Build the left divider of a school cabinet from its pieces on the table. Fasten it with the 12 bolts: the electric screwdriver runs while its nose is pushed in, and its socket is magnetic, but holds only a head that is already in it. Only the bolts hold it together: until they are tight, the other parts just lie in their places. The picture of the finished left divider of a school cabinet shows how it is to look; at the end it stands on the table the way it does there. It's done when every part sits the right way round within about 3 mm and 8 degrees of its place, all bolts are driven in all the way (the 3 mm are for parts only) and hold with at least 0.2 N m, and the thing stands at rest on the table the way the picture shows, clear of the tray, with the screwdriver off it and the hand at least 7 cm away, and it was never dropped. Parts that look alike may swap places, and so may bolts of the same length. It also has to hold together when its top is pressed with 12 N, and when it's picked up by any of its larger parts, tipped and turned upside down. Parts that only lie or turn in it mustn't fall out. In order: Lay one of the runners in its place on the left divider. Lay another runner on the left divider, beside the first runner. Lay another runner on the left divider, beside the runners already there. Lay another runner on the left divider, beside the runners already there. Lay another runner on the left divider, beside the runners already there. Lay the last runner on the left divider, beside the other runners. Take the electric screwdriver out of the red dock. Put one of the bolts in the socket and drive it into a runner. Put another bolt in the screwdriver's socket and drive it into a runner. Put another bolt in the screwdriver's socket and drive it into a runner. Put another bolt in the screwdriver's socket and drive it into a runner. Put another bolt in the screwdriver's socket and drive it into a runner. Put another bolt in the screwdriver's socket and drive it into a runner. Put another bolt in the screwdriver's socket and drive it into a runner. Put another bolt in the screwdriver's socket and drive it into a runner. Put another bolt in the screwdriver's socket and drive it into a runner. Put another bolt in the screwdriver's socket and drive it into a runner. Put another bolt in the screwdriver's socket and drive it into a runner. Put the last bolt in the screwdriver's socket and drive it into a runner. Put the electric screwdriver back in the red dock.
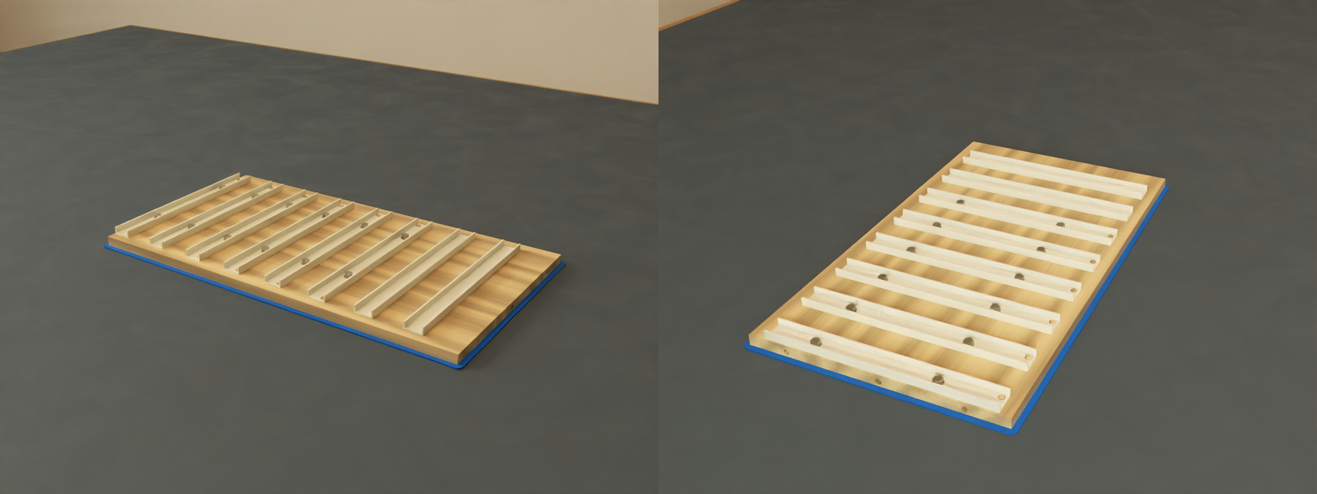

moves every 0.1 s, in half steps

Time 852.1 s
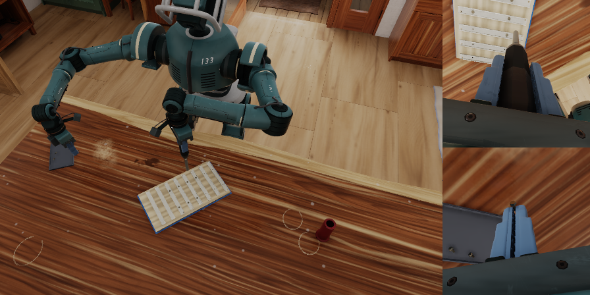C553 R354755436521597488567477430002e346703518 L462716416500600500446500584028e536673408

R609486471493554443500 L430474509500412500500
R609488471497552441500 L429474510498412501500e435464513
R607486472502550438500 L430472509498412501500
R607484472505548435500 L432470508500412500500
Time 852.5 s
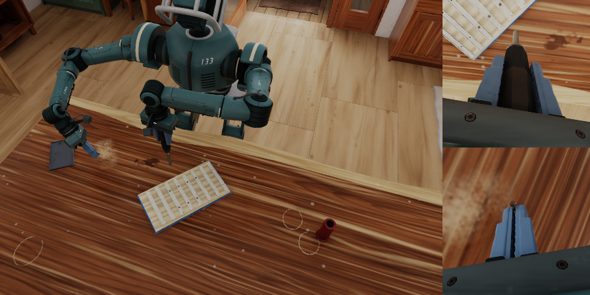C553 R378752430552580472521456412002e347706521 L447710417500600500406500534028e521666410

R604484471508544433500e505516504 L433470510500414500500
R603486468512540431500 L434470511498418501500
R601488469515534429500 L435470509498432501500
R604490471519528427500 L435474509500452500500
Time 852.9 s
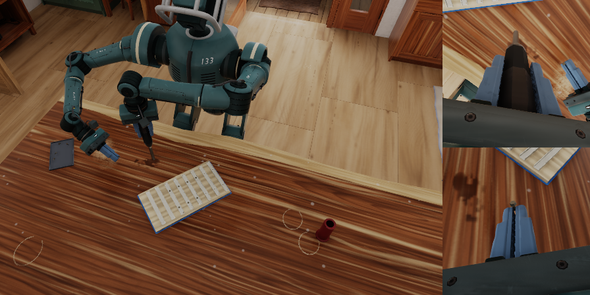C553 R400748424576550459473467410002e348711520 L432704419500600499403500475028e507660416

R597494475518522435500 L445486506500474500500
R590496479517516446500 L459500503498490501500
R574500482513510460500 L478504500
R550504488509506473500 L492502502501500502500
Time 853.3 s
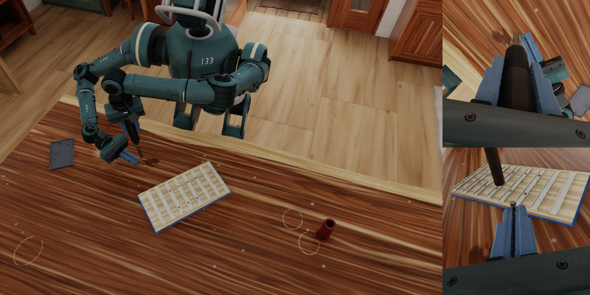C553 R418747420585524454454493411002e353723516 L423703420500600499407500463028e498659420

R528504493504504487500
L500498500
R503500501
hold
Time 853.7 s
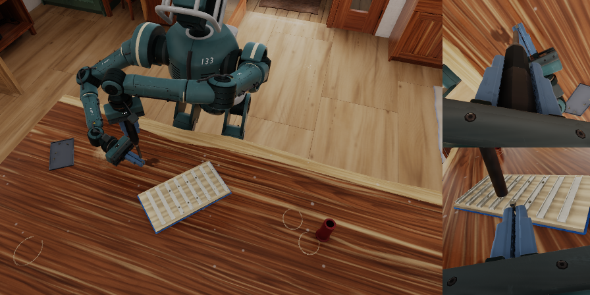C553 R423748418586518452452500412002e354726515 L423703420500600499407499463028e498659420

hold
hold
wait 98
L503502496
L504508491
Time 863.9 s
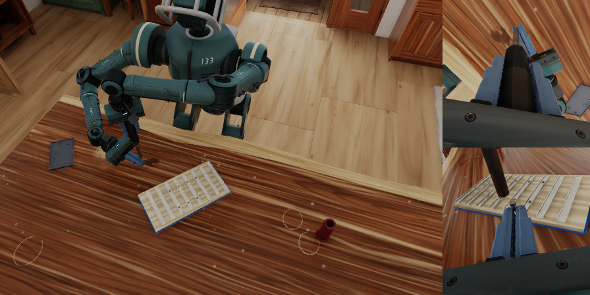C553 R423748418586518452452499412002e354726515 L423704419500600499407499463028e498659420

L503510489
L503512492
L503510496
L502508499
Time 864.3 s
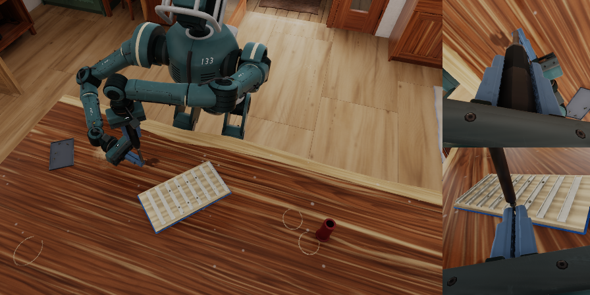C553 R423748418586518452452499412002e354726515 L424707418500600499407499463028e499661419

L500508500
L500508500
hold
hold
R500494500
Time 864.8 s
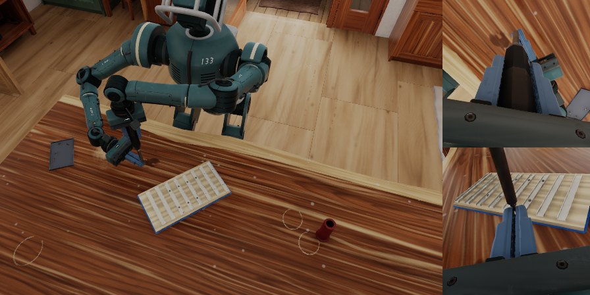C553 R423748418586518452452500412002e354726515 L424708418499600500407499463028e499661418

hold
hold
hold
hold
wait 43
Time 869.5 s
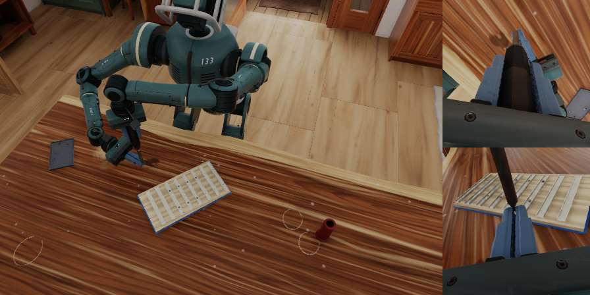C553 R423748418586518452452499412002e354726515 L423707418499600499407499463028e499661418

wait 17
L499502503
L496502505
hold
L497502504
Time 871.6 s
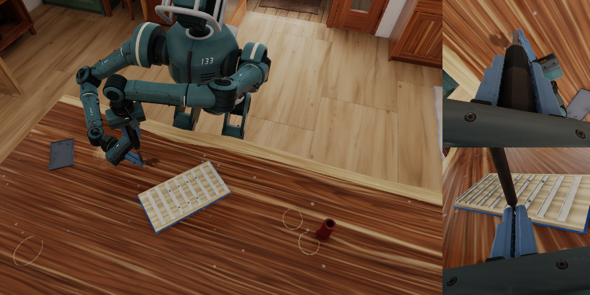C553 R423748418586518452452499412002e354726515 L423707418500600499407500463028e498661419

L499502503501502502500
L500502500501518502500
L500502500503536501500
L500504500502556499500
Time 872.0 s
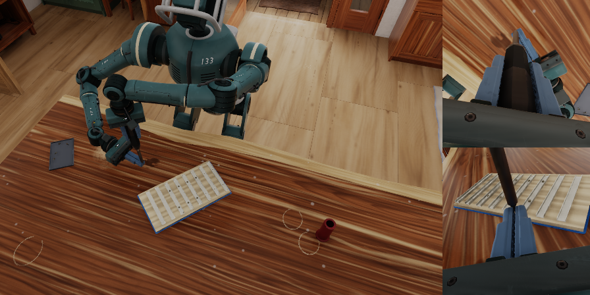C553 R423748418586518452452499412001e354726515 L423707418500600499404499472028e498662419

L498502501500572500500
L497502499500582500500
L497502499502586499500
L496504502500588500500
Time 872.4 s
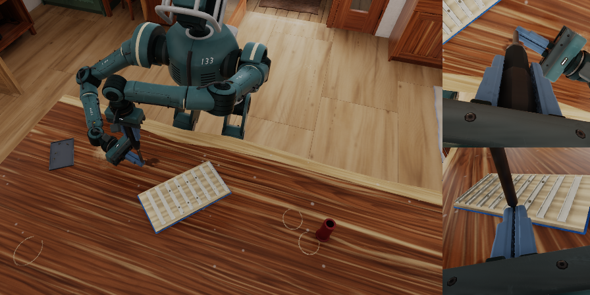C553 R423748418586518452452499412001e354726515 L423707418500600499403500526028e497664418

L497502504500588500500
R501500502499500498500 L497502504500588500500
L497500504501586502500
R500498500 L497500504501582502500
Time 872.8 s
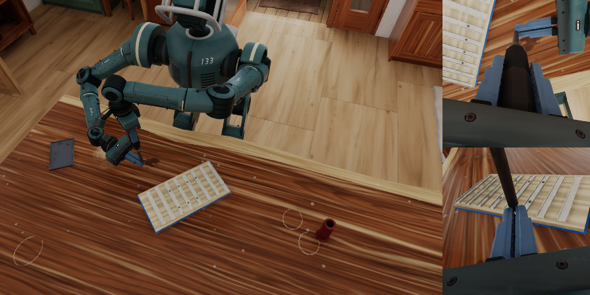C553 R423748418586517452452499413001e354726516 L422708419500600499446501584028e496666418

L496500505501574502500
L497500504500546500500
hold
L501498502503502501500
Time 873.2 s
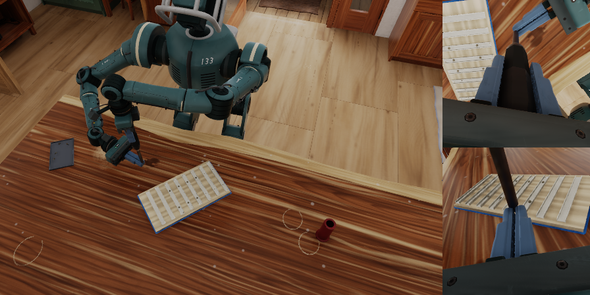C553 R423748418586517452452499412001e354726516 L422708419500600499479501598028e496667418

hold
R500500500 L498500501
hold
hold
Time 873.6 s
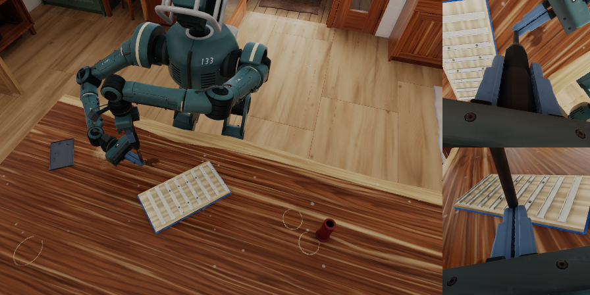C553 R423748419586517452452499412001e354726516 L422708419500600499479501598028e495667418

L501498502501500502500
hold
hold
hold
hold
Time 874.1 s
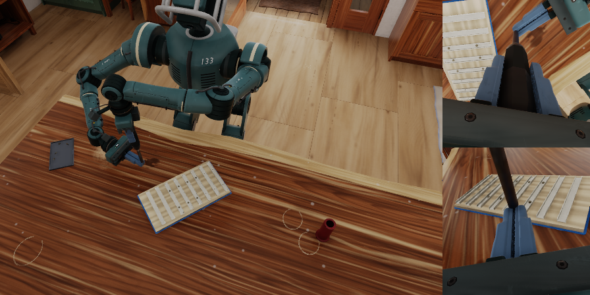C553 R423748418586517452452499412001e354726516 L422708419500600499479501598028e496667418

hold
hold
hold
hold
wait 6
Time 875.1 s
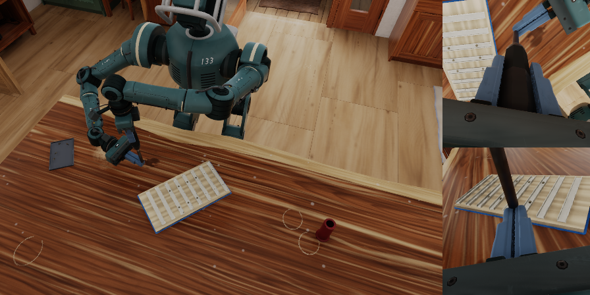C553 R423748419586517452452499412001e354726516 L422708419500600499479501598028e496667418

hold
hold
hold
hold
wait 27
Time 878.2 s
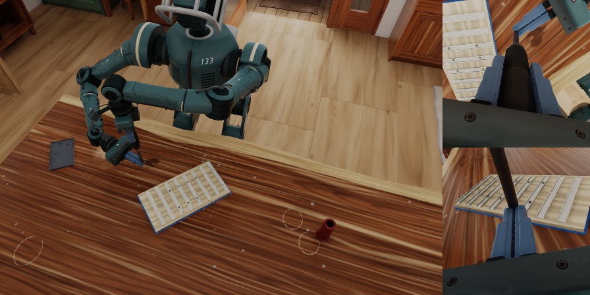C553 R423748419586517452452499412001e354726516 L422708419500600499479501598028e496667418

hold
hold
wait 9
R502502499500500500514
R502502499500500500506
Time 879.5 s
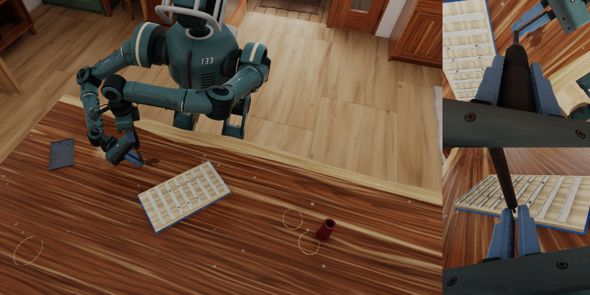C553 R423748418586517452452499412011e355726516 L422708419500600500479500598028e496667418

R500500500 L502496499
L507486496
Re495492496 L519478493499500498500
L548488484
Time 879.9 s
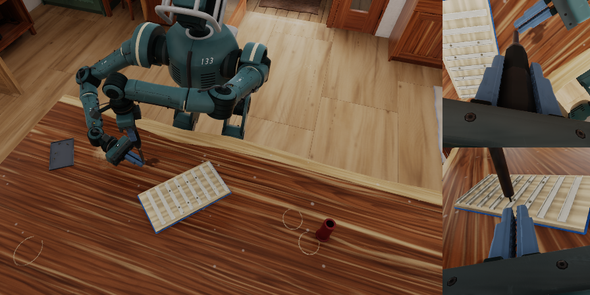C553 R423748418586517452452499412004e354725515 L425705418500600499480501598028e497666417

L577504474
L589516468
L592520469
L590524470
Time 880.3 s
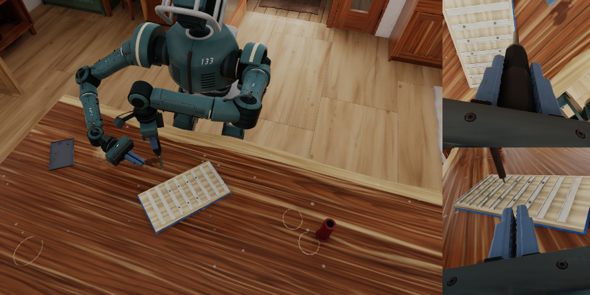C553 R423748418586517452452499412004e354725515 L442708413500600499479501598028e515669410

L589526468
L591524467
L591522467
L588522466
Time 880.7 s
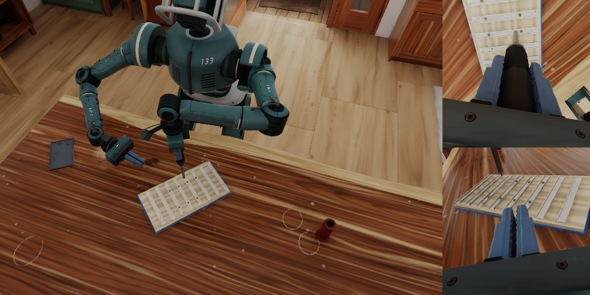C553 R423748418586517452452499412004e354725515 L464715405500600499479501598028e535674408

L586522465
L583528469
L574530473501500502500
L549530482
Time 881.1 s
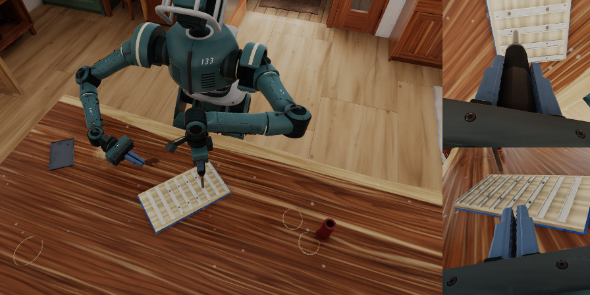C553 R423748418586517452452499412004e354725515 L481721398499600500479500598028e553679410

L524526490e523508506
L507516496
hold
hold
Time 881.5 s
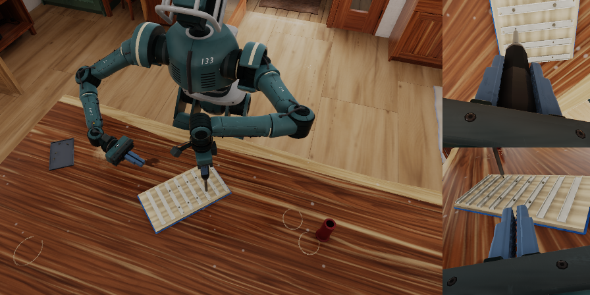C553 R423748418586517452452499412004e354725515 L483724397499600500479500598028e556680411

hold
hold
hold
hold
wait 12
